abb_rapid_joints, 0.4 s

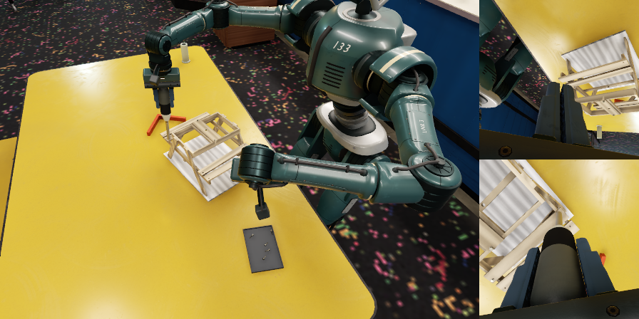R joints 89 37 -87 76 87 -88 -40, 571 -219 259, 7 2 -100, 98 -18 7, 36. L joints 90 60 -88 91 126 -91 92, 431 243 304, -29 -51 -81, 87 -50 1, 2. Torso joints 442. Base. Camera 667 712 885, -26 -66 -70, -93 37 0
T_ROB_R: MoveAbsJ [89.4,36.6,-87.2,75.9,87.2,-88.3,-40.4], vmax, fine, tool0;
T_ROB_R: g_MoveTo 35.6;
T_ROB_L: MoveAbsJ [90.4,59.6,-87.7,90.9,126.0,-91.3,92.4], vmax, fine, tool0;
T_ROB_L: g_MoveTo 1.6;
Set_torso [442.2];
Set_base [0.0,0.0,0.0];

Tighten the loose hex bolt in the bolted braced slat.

T_ROB_R: MoveAbsJ [85.7,51.7,-85.5,99.0,78.9,-75.5,-31.5], vmax, fine, tool0;
T_ROB_R: g_MoveTo 0.0;
T_ROB_L: MoveAbsJ [90.4,59.5,-87.7,90.9,125.9,-91.3,92.4], vmax, fine, tool0;
T_ROB_L: g_MoveTo 0.0;
Set_base [0.0,-0.1,0.0];
